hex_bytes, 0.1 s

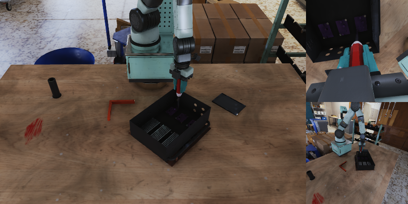R 123 724 888, 0 100 0, -73 0 68, 27. Camera 897, 0 67 74, 100 0 0

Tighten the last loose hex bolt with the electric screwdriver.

7FE803809800800800FF9
